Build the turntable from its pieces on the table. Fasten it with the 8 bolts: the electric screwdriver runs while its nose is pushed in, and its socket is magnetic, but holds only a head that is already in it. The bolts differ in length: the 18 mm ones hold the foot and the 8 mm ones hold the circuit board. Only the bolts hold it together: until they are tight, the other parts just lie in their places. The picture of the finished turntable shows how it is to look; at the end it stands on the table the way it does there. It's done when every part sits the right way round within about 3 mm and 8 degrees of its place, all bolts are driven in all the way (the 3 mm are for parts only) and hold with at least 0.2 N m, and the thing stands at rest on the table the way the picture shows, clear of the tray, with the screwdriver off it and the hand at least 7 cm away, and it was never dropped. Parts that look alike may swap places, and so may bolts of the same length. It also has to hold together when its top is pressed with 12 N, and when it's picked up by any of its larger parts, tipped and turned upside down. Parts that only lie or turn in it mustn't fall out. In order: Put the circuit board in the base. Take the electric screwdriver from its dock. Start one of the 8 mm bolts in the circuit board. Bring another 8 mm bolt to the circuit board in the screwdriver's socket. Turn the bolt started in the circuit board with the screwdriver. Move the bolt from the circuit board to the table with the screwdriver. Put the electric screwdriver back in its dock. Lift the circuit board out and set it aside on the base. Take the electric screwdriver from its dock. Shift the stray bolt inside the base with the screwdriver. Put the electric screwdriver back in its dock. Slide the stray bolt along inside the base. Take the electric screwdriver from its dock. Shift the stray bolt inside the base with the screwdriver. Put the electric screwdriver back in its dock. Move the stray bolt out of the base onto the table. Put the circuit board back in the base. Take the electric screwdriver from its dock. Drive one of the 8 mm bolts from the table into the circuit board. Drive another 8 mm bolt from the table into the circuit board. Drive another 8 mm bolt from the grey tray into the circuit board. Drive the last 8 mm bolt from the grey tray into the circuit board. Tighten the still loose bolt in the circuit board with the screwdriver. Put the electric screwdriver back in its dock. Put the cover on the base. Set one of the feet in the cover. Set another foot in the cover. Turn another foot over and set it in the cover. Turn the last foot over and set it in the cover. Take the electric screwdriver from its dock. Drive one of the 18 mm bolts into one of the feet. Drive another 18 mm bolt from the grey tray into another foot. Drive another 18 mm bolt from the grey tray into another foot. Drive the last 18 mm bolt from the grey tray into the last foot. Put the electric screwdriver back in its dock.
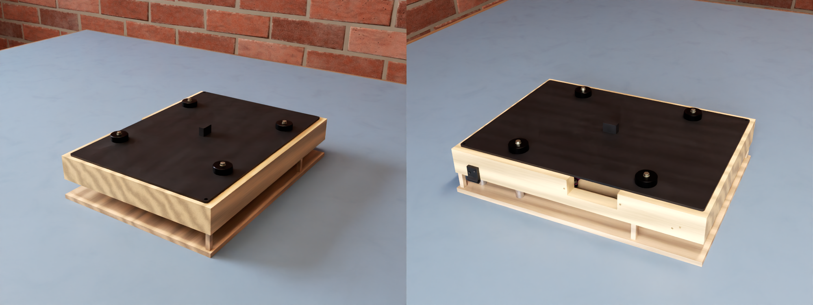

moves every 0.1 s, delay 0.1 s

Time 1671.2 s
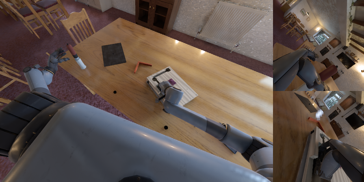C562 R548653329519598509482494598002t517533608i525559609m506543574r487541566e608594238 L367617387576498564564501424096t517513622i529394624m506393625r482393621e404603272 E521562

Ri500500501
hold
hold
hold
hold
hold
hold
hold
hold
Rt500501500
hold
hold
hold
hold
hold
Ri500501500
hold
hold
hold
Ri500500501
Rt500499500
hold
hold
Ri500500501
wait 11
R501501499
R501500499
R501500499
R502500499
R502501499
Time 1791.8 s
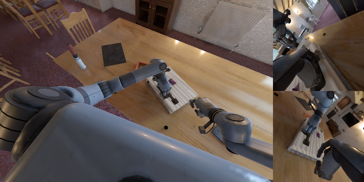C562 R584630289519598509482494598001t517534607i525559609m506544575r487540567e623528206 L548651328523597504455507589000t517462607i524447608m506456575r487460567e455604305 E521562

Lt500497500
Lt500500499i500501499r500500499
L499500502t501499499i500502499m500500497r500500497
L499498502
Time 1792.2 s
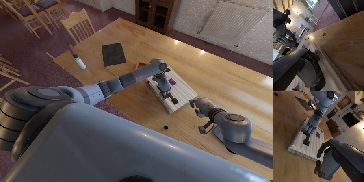C562 R584630289519598509482494598001t517534607i525559609m506544575r487540567e623528206 L548651328523597504455507589000t517461607i524448608m506456575r487460566e455604305 E521562

L500495501t501497499i500503499m500500497r500500497
L500495500m500500497r500500497
Lm500500497r500500497
L500499500m500500497r500499498
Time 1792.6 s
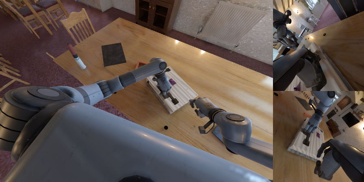C562 R584630289519598509482494598001t517534607i525559609m506544575r487540567e623528206 L548650328523597504455507589000t517462607i524449609m506456570r487460562e454604305 E521562

Lm500500497r500499498
hold
hold
hold
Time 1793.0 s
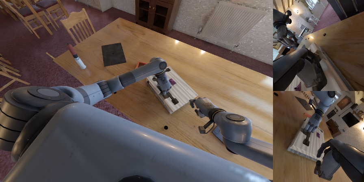C562 R584630289519598509482494598001t517534607i525559609m506544575r487540567e623528206 L548650328523597504455507589000t517462608i524449609m506456567r487459560e454604305 E521562

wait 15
Lt500497499
hold
hold
hold
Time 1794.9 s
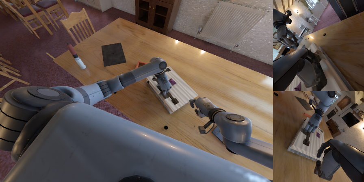C562 R584630289519598509482494598001t517534607i525559609m506544575r487540567e623528206 L548650328523597504455507589000t517461608i524448609m506456567r487459560e454604305 E521562

hold
hold
hold
hold
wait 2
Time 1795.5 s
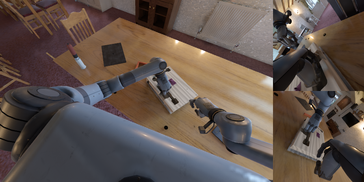C562 R584630289519598509482494598001t517534607i525559609m506544575r487540567e623528206 L548650328523597504455507589000t517461608i524449609m506456567r487459560e454604305 E521562

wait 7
L500499500
L500498500
L499496500
L499493500
L499491500
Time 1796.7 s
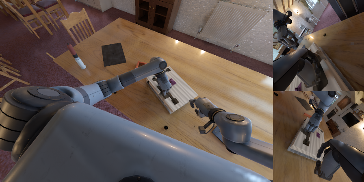C562 R584630289519598509482494598001t517534607i525559609m506544575r487540567e623528206 L547649328523597504455507589000t517461608i524449609m506456567r487459560e454604305 E521562

L500488499
L500485499
L499482499
L497480497
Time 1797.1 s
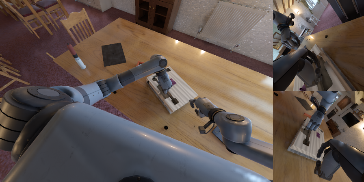C562 R584630289519598509482494598001t517534607i525559609m506544575r487540567e623528206 L547644328523597504455507589000t517461608i524449609m506456567r487459560e453603306 E521562

L493481495
L486486491
L479492487
L474497483e476509486
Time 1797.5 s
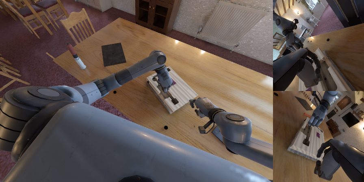C562 R584630289519598509482494598001t517534607i525559609m506544575r487540567e623528206 L543635325523597504455507589000t517461608i524449609m506456567r487459560e447604305 E521562

L470499481
L469500480
L469500482
L472504485
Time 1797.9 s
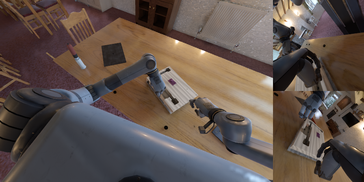C562 R584630289519598509482494598001t517534607i525559609m506544575r487540567e623528206 L530635316523597505455507589000t517461608i524449609m506456567r487459560e434607297 E521562

L477509488
L485515492
L494522495
L498527497499500501500
